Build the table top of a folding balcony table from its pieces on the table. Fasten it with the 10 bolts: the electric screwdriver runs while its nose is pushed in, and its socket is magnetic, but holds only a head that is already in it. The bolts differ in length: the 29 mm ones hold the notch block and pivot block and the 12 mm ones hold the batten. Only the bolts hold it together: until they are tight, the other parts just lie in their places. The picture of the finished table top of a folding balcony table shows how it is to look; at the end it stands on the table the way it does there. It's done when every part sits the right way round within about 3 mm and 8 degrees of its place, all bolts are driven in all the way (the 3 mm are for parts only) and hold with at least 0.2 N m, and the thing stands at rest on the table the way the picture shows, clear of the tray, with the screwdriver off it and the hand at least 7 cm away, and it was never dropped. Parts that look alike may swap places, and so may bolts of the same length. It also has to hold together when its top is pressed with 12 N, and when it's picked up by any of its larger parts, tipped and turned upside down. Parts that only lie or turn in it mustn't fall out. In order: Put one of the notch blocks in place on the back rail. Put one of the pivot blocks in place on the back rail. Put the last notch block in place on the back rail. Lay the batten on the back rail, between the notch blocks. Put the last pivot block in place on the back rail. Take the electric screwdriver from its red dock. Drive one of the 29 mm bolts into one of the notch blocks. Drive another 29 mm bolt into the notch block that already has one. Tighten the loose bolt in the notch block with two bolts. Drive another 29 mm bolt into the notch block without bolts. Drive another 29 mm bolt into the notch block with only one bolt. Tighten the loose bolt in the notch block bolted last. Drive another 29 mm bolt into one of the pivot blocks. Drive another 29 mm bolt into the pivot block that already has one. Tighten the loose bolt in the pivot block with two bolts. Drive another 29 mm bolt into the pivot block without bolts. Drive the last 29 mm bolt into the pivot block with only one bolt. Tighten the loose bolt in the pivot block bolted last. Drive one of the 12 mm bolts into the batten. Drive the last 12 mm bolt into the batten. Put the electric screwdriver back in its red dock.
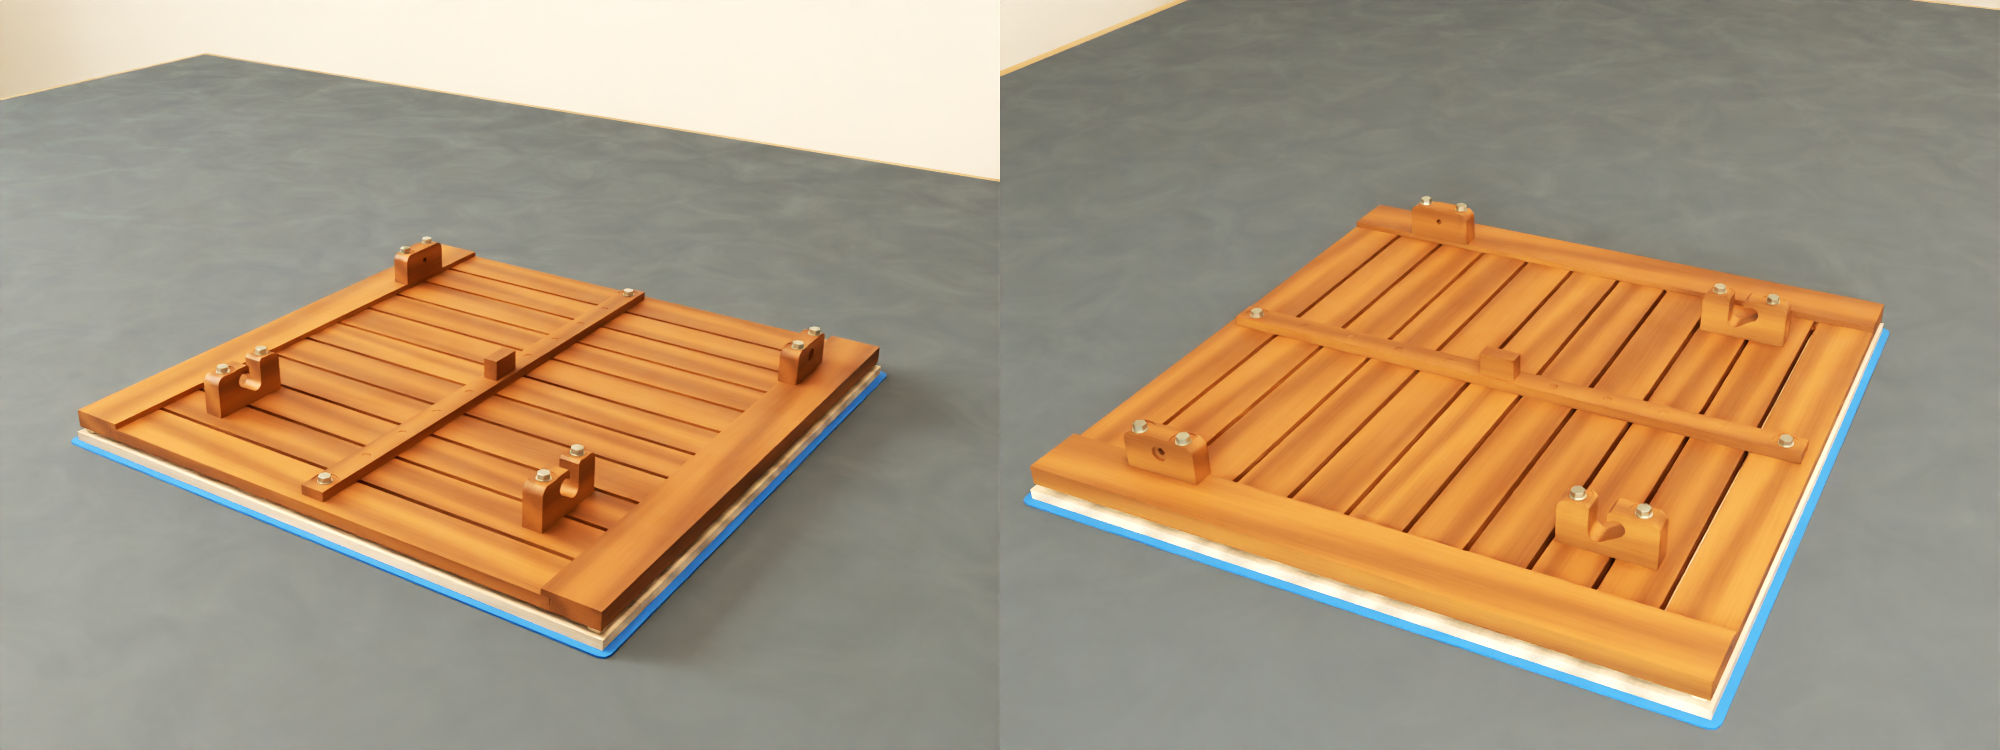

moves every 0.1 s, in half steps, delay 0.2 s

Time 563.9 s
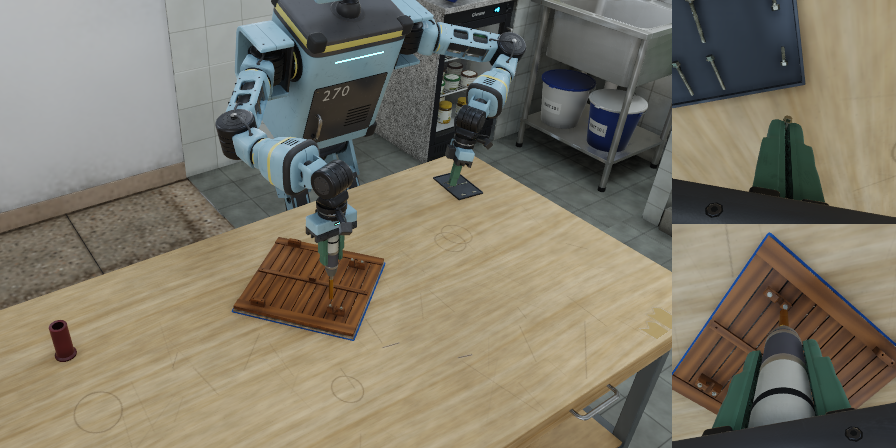C535 R505740562502600498418500443031e445689613 L595774695476595481490479403002e642692768

R536468561 L459486443454566512500
R540476569 L456484442450564510500e498508480
R539478570 L458482444447560507500
R537476569 L458480444446558503500
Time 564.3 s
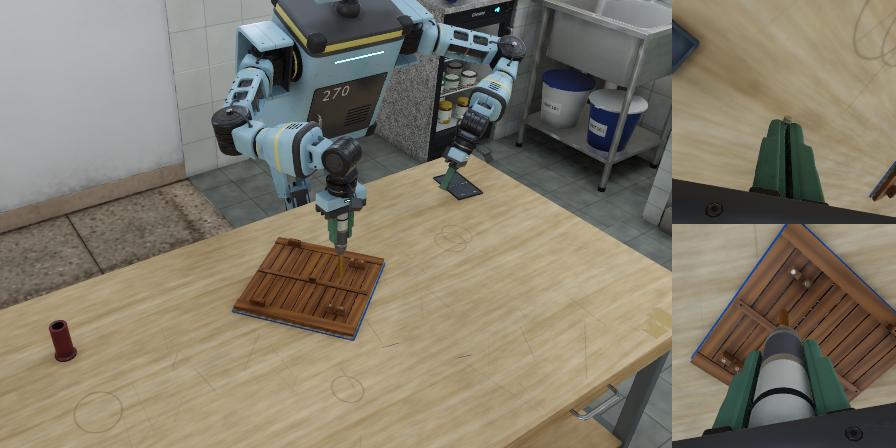C535 R511734573501600498418500443031e444687613 L587771684458585469454450426002e642694765

R537474569 L460482447443554500500
R540476569 L463482447439550498500e488550492
R541478570501500501500 L465482446436548498500e480572502
R540478574 L461480444432546496500e469590504
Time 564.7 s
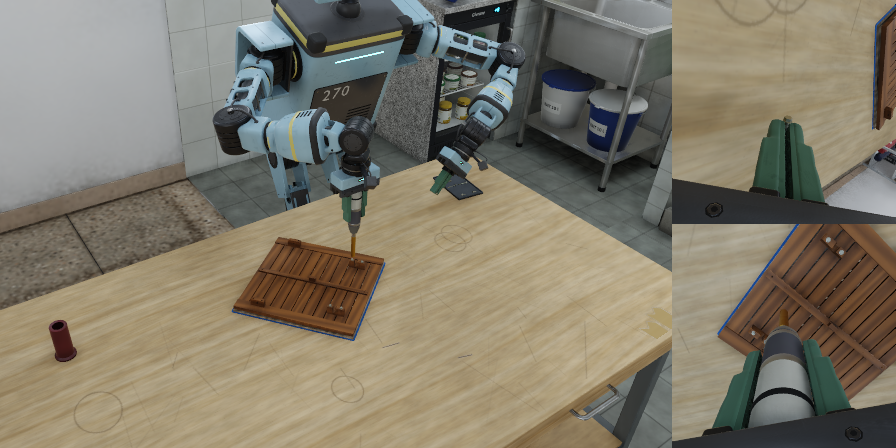C535 R520728590501600498418500443031e446687613 L577766671440567455433428483002e641700761

R538476576 L463478444430542493500e462592502
R538480576 L463480450430536490500
R541478576e534482496 L460480450427532490500e452582492
R542474577e538466498 L459478445424528490500
